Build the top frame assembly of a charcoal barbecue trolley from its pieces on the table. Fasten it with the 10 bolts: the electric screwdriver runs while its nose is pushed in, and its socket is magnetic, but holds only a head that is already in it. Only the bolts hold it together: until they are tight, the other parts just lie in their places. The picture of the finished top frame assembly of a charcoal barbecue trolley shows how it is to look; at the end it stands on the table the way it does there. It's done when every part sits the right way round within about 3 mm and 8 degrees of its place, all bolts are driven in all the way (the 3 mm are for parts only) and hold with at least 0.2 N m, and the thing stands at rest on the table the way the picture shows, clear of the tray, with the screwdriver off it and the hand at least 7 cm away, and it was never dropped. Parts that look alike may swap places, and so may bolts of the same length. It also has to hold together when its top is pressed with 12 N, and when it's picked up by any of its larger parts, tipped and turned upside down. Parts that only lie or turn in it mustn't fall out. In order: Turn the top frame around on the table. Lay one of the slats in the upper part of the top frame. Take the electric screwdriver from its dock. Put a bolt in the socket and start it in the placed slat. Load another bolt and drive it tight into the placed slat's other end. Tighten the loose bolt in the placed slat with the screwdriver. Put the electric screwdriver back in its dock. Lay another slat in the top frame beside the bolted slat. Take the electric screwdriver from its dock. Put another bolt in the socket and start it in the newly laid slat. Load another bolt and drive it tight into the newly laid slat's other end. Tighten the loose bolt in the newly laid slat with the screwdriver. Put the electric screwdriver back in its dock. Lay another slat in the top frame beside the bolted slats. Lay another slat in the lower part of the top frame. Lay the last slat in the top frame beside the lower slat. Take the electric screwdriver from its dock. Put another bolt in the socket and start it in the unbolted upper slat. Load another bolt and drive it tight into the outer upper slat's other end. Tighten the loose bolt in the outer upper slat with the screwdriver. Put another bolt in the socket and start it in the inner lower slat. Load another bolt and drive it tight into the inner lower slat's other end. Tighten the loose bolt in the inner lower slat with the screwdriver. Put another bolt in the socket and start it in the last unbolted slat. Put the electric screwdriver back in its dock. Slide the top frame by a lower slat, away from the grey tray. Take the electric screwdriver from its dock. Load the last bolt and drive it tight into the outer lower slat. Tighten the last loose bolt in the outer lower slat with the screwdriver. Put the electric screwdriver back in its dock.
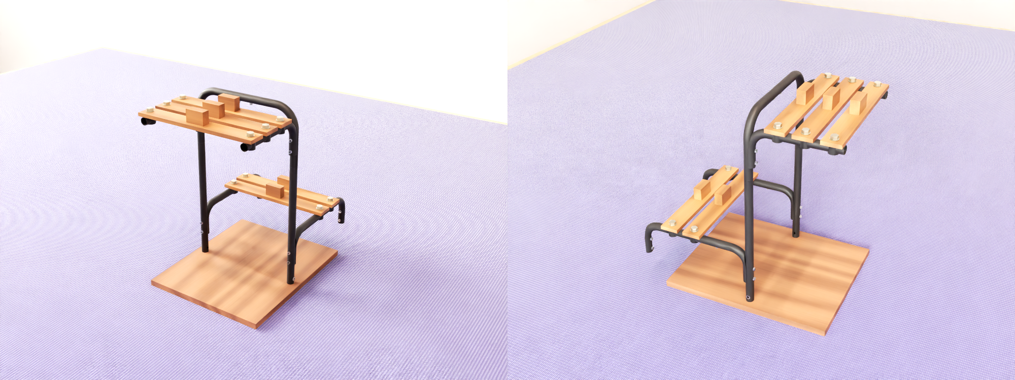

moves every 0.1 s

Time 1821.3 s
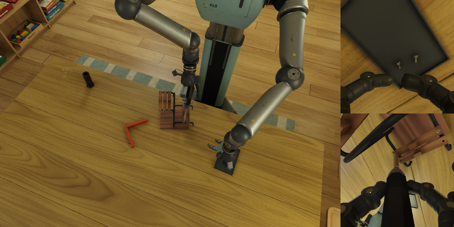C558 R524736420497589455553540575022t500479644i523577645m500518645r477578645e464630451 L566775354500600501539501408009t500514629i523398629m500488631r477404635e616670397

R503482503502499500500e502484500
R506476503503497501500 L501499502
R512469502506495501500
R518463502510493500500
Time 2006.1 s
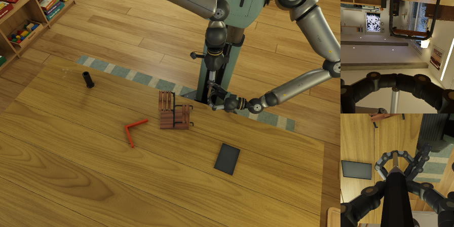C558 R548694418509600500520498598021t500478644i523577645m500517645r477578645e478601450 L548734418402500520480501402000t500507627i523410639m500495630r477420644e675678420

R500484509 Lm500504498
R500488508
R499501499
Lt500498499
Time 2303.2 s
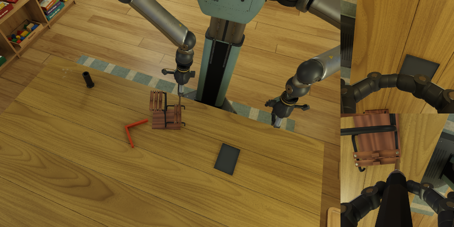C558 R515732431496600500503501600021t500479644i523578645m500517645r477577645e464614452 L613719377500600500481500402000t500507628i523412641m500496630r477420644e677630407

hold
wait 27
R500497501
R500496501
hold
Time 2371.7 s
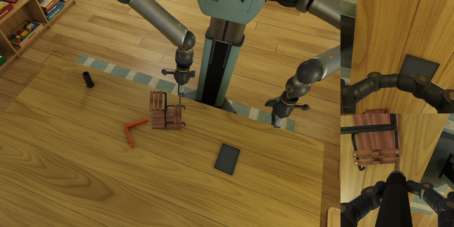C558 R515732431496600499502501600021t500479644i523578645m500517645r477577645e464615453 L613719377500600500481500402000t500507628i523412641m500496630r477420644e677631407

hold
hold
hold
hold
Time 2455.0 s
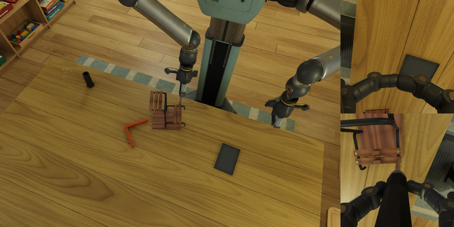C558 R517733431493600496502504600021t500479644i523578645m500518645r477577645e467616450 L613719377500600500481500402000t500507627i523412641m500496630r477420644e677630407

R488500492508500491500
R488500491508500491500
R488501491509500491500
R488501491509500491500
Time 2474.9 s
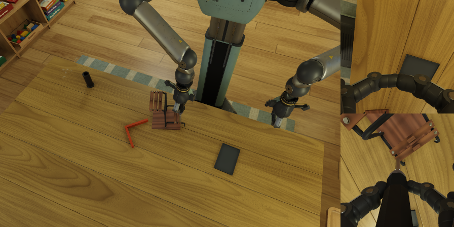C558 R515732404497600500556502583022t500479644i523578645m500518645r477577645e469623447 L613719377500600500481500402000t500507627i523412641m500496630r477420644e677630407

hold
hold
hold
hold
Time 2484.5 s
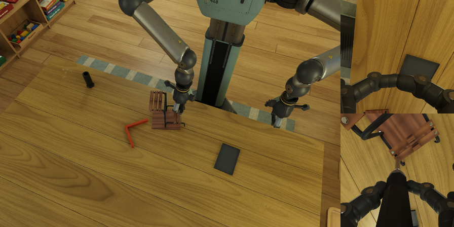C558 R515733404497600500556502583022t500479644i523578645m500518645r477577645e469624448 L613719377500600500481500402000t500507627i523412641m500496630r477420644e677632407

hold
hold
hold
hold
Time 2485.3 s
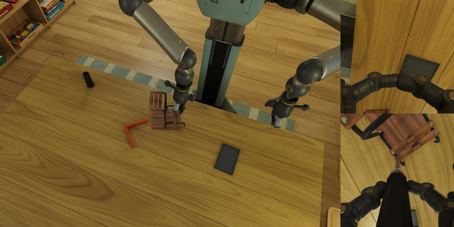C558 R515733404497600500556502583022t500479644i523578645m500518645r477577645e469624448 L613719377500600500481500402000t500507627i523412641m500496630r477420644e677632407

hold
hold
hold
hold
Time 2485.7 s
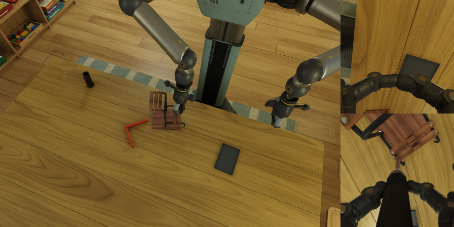C558 R515733404497600500556502583022t500479644i523578645m500518645r477577645e469624448 L613719377500600500481500402000t500507627i523412641m500496630r477420644e677632407

hold
hold
hold
hold
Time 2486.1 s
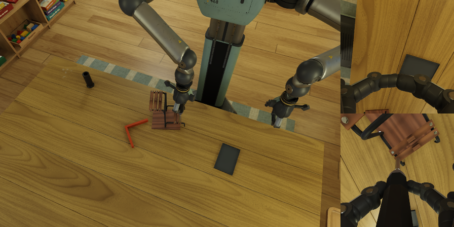C558 R515733404497600500556502583022t500479644i523578645m500518645r477577645e469624448 L613719377500600500481500402000t500507628i523412641m500496630r477420644e677632407

hold
hold
hold
R501502501501500501500
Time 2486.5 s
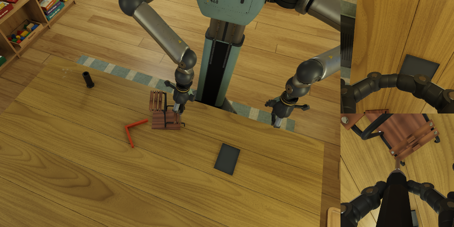C558 R515733404497600500556502583022t500479644i523578645m500518645r477577645e469624448 L613719377500600500481500402000t500507628i523412641m500496630r477420644e677632407

R502506500502500502500
R503510499503500503500
R502513499503500503500
R502516500503500503500t500519493
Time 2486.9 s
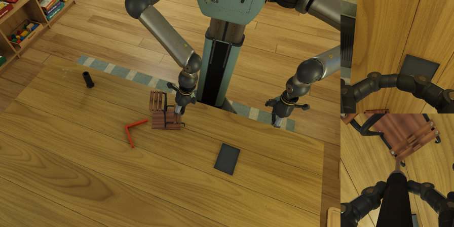C558 R516734403493600503556501583021t500479644i523578645m500518644r477577645e474625444 L614719378500600500481500402000t500507627i523412641m500496630r477420644e677632407

R500520501503500503500t500520492m500472487
R499521502503500502500e514511492
R497521503 Le499501499
hold
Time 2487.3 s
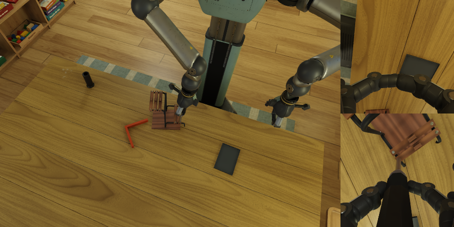C558 R517735402490599506556501583021t500480644i523578645m500519644r477577645e479625442 L614719378500600500481500402000t500507627i523412641m500496630r477420644e676631407

R496521506
hold
hold
hold
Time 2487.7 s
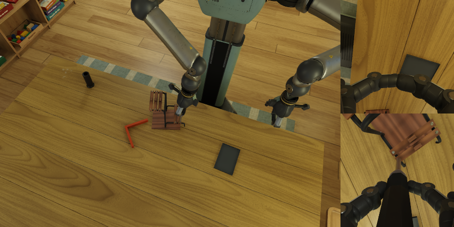C558 R517735402490599506556501583021t500480644i523578645m500519644r477577645e479626442 L614719378500600500481500402000t500507627i523412641m500496630r477420644e676632407

R497521506
hold
hold
hold
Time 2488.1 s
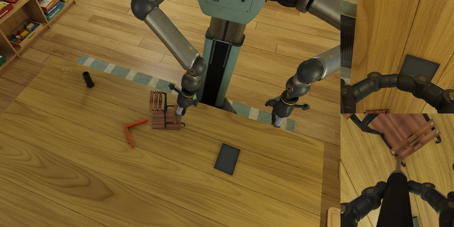C558 R517735402490599506556501583021t500480644i523578645m500519644r477577645e479626442 L614719378500600500481500402000t500507627i523412641m500496630r477420644e676632407

hold
hold
hold
hold
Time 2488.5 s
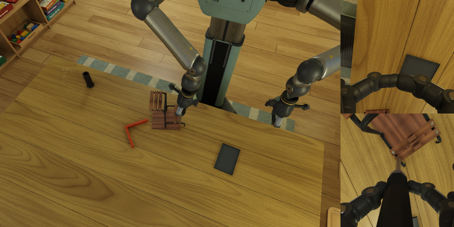C558 R517735402490599506556501583021t500480644i523578645m500519644r477577645e479626442 L614719378500600500481500402000t500507627i523412641m500496630r477420644e676632407

hold
hold
hold
hold
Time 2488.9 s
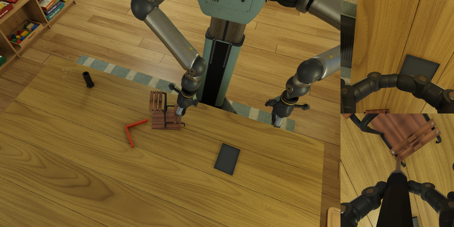C558 R517735402490599506556501583021t500480644i523578645m500519644r477577645e479626442 L614719378500600500481500402000t500507627i523412641m500496630r477420644e676632407

hold
hold
hold
hold
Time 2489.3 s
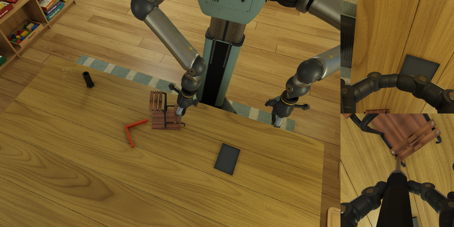C558 R517735402490599505556501583022t500480644i523578645m500519644r477577645e479626442 L614719378500600500481500402000t500507627i523412641m500496630r477420644e676632407

hold
hold
hold
hold
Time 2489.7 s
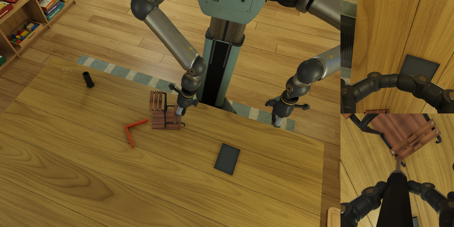C558 R517735402490599505556501583022t500480644i523578645m500519644r477577645e479626442 L614719378500600500481500402000t500507627i523412641m500496630r477420644e676632407

hold
hold
hold
hold
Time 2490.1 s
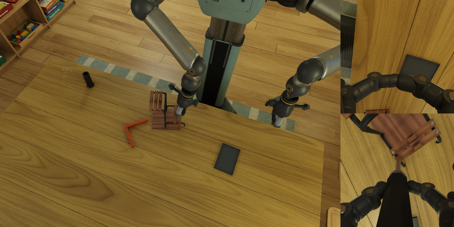C558 R517735402490599505556501583022t500480644i523578645m500519644r477577645e479626442 L614719378500600500481500402000t500507627i523412641m500496630r477420644e676632407

hold
hold
hold
hold
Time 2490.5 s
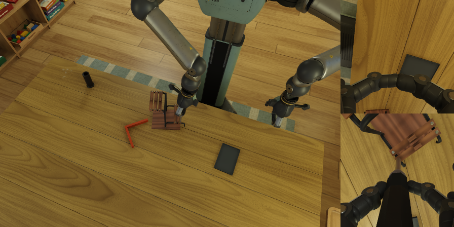C558 R517735402490599505556501583022t500480644i523578645m500519644r477577645e479626442 L614719378500600500481500402000t500507627i523412641m500496630r477420644e676632407

hold
hold
hold
hold
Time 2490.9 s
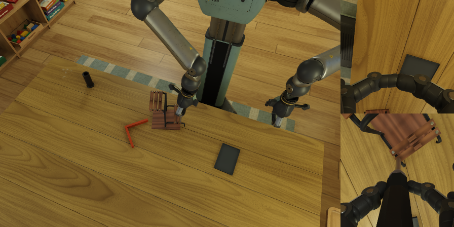C558 R517735402490599505556501583022t500480644i523578645m500519644r477577645e479626442 L614719378500600500481500402000t500507627i523412641m500496630r477420644e676632407

hold
hold
hold
hold
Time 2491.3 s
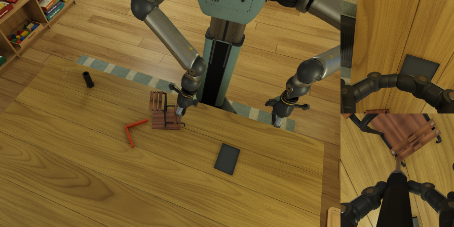C558 R517735402490599505556501583022t500480644i523578645m500519644r477577645e479626442 L614719378500600500481500402000t500507627i523412641m500496630r477420644e676632407

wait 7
R497518506
R497513505
R498507504
R499501503
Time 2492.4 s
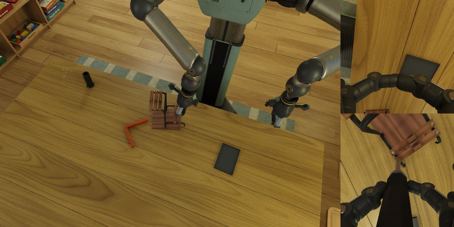C558 R517735402490599506556501583022t500479644i523578645m500519644r477577645e479626442 L613719377500600500481500402000t500507627i523412641m500496630r477420644e676632407

R500497504499500500500
R500497509495499500500
R499499515491499499500
R497501518488500499500
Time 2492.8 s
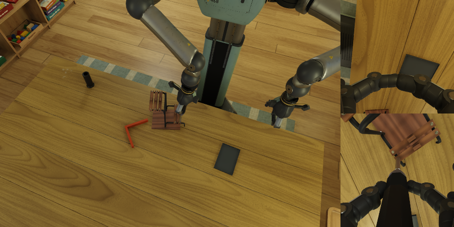C558 R517734404491600499555506583022t500479644i523578645m500518645r477577645e474624445 L613719377500600500481500402000t500507627i523412641m500496630r477420644e677632407

R497502518488500499500e480498513
R497502517489500499500 Le498500499
R498503516489500499500
R498504516489500499500
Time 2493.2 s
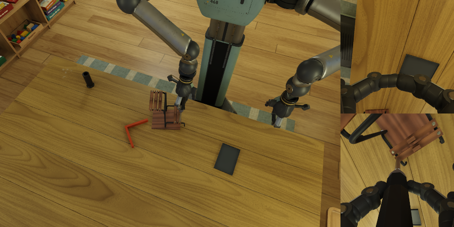C558 R516734410492598481556520581022t500479644i523578645m500518645r477577645e466623450 L613718377499600500481500402000t500507627i523412641m500496630r477420644e677631407

R498504516489499499500
R497504516489499499500
R497505516489500499500
R497506515489500499500
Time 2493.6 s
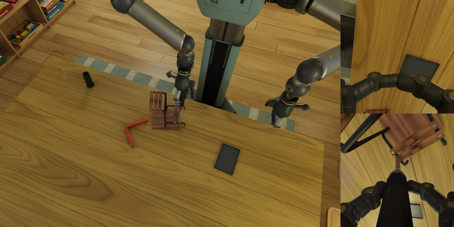C558 R516736416494593464556533576022t500479644i523578645m500518645r477577645e460626454 L613719377500600500481500402000t500507627i523412641m500496630r477420644e677631407

R498506514490499499500
R499503509
R499499505499500500500
R499495503
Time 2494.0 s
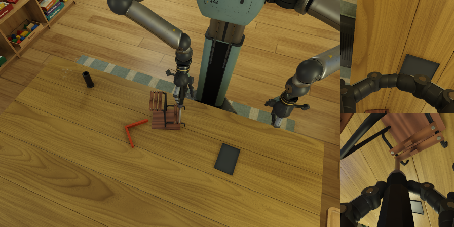C558 R515737420495590456555539574022t500479644i523578645m500518645r477577645e456629457 L613719377500600500481500402000t500507627i523412641m500496630r477420644e677632407

R500491503
R501487503
R500486502
R499488502
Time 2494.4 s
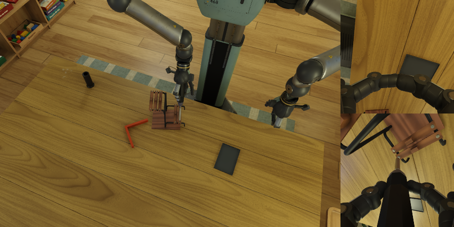C558 R515732420495590456555539574022t500479644i523578645m500519645r477577645e456626457 L613719377500600500481500402000t500507627i523412641m500496630r477420644e677632407

R499492502
R500495501
hold
hold
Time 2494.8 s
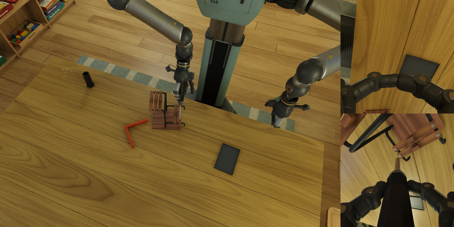C558 R515730420495590456555539574022t500479644i523578645m500519645r477577645e456624457 L613719377500600500481500402000t500507627i523412641m500496630r477420644e677632407

hold
Rm500471486
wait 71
R499498502
R498495501
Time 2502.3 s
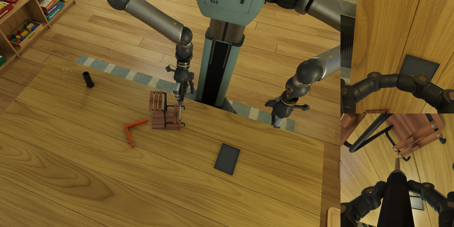C558 R515730420495590456555539574022t500479644i523578645m500519645r477577645e456624457 L613719377500600500481500402000t500507627i523412641m500496630r477420644e677632407

R497490500501499500500
R494481498502498501500
R490473496503497501500
R487466494504495502500e492471515
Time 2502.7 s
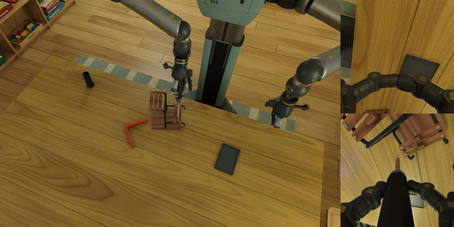C558 R512722418495591459552537577022t500479644i523578645m500519645r477577645e454619461 L613719377500600500481500402000t500507627i523412641m500496630r477420644e677632407

R486460492505494502500
R485456491505494502500
R485456492505494502500
R484459491506494502500e497473518
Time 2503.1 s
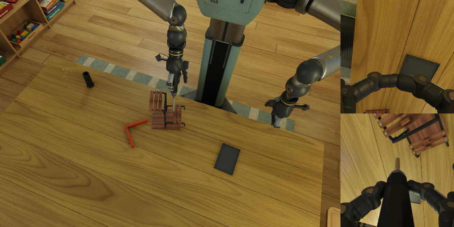C558 R506704414496594466543532584022t500479644i523578645m500519645r477577645e450606469 L613719377500600500481500402000t500507627i523412641m500496630r477420644e677631407

R481462489507493502500
R477469487509490502500
R471478484510488503500
R466490481511486503500
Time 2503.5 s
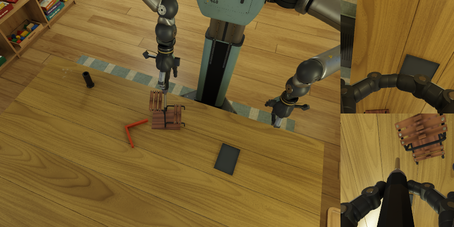C558 R495693408497598479528521594022t500479644i523578645m500519645r477577645e450598475 L613719377500600500481500402000t500507627i523412641m500496630r477420644e677631407

R462497479513485502500
R465502480512486501500e513499483
R471505483510487501500
R479504488507490501500
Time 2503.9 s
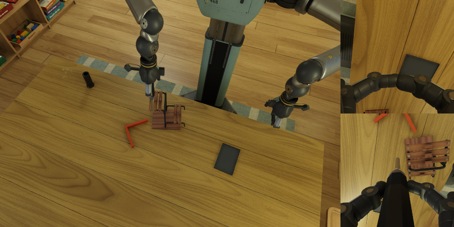C558 R481694399498600496508504600022t500479644i523578645m500519645r477577645e454598469 L613719377500600500481500402000t500507627i523412641m500496630r477420644e677631407

R487501493504494501500
R494499497
R498499501500499500500
hold
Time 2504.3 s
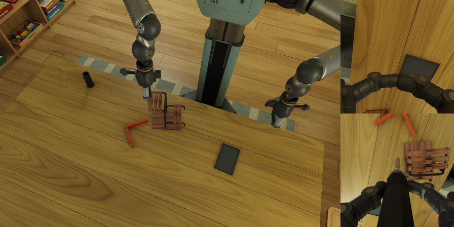C558 R478695397498600498504502600022t500479644i523578645m500519645r477577645e457598466 L613719377500600500481500402000t500507627i523412641m500496630r477420644e677631407

hold
R500498501m500470485
hold
hold
hold
hold
hold
hold
hold
hold
hold
hold
hold
hold
hold
hold
hold
hold
hold
hold
hold
hold
hold
hold
hold
Rt500519492
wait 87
Rm500470484
hold
hold
hold
hold
hold
hold
hold
Rt500519493
hold
hold
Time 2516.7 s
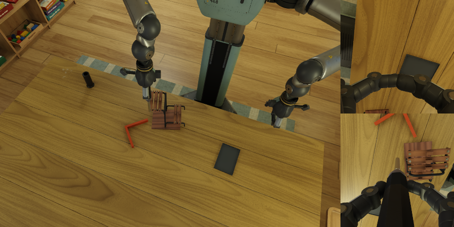C558 R478695397498600498504502600022t500479644i523578645m500518645r477577645e457598466 L613719377500600500481500402000t500507627i523412641m500496630r477420644e677631407

hold
hold
Rt500519492
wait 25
R498498504
R494498507
R486498512
R478498519
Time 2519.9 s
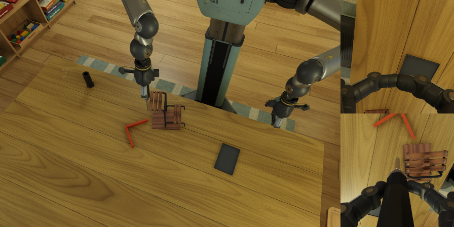C558 R476695400498600498504502600022t500479644i523578645m500518645r477577645e454598468 L613719377500600501481500402000t500507627i523412641m500496630r477420644e677631407

R470499526
R464501531
R462504533e480502529
R463506532
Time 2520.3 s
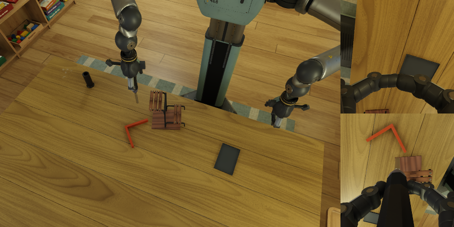C558 R461696411498600498504502600022t500479644i523578645m500518645r477577645e445599481 L613719377500600500481500402000t500507627i523412641m500496630r477420644e677631407

R465507531501500500500
R466507531
R466507530
R464508530e485517529
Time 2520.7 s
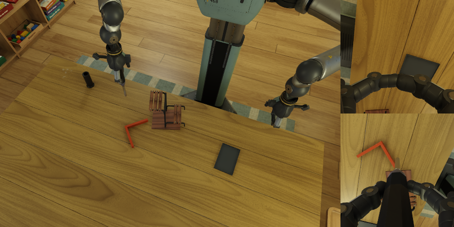C558 R446700424498600499504501600022t500479644i523578645m500518645r477577645e437602495 L613719377500600500481500402000t500507627i523412641m500496630r477420644e677631407

R464508530
R464509531
R465508531
R465507531
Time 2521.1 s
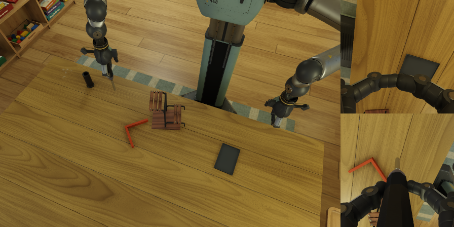C558 R430704437499600499504501600022t500479644i523578645m500518645r477577645e432609508 L613719377500600500481500402000t500507627i523412641m500496630r477420644e677631407

R466506532
R467506532e494516525
R466507532
R466508532
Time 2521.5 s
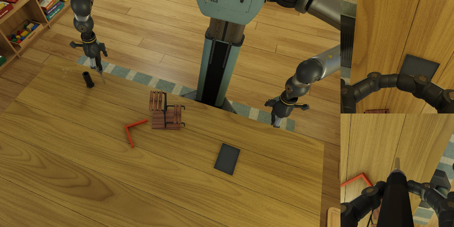C558 R414708450499600499504501600022t500479644i523578645m500518645r477577645e429616521 L613719377500600500481500402000t500507627i523412641m500496630r477420644e677631407

R466508531
R466507530
R465508531500500500500
R465508531e500512509
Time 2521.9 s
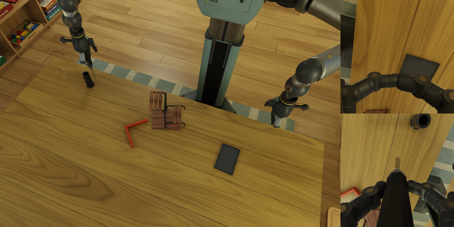C558 R398712463499600499504501600022t500479644i523578645m500518645r477577645e429621529 L613719377500600500481500402000t500507627i523412641m500496630r477420644e677631407

R465509531
R464509531
R467507527
R472506524
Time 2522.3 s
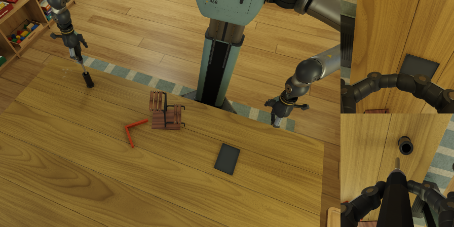C558 R383717476499600499504501600022t500479644i523578645m500518645r477577645e429625531 L613718377500600500481500402000t500507627i523412641m500496630r477420644e677632407

R479503518m500470485e499505493
R487501513
R495499507
hold
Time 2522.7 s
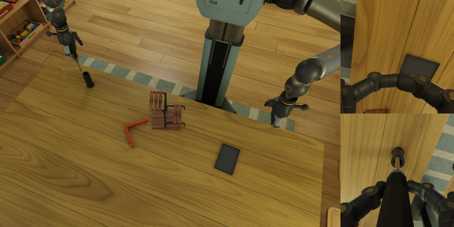C558 R376718482499600499504502600022t500479644i523578645m500518645r477577645e429626531 L613719377500600500481500402000t500507627i523412641m500496630r477420644e677632407

R501498501
hold
hold
hold
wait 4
